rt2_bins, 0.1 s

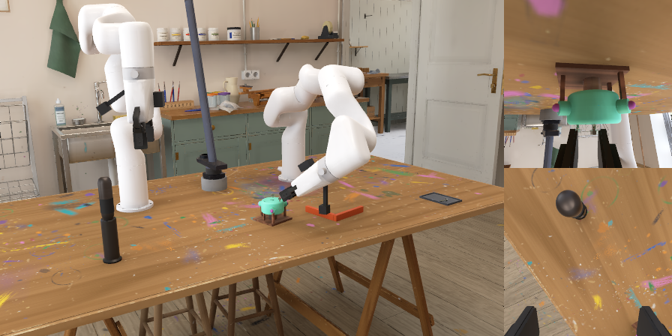R 489 -400 308, 0 0 -100, -89 46 0, 86. L 488 31 97, -75 -34 -56, 40 -92 3, 19. Camera 1656 -731 516, -85 46 -24, 48 88 -3

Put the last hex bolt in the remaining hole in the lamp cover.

0 128 128 128 128 128 128 9 132 143 130 116 116 120 209
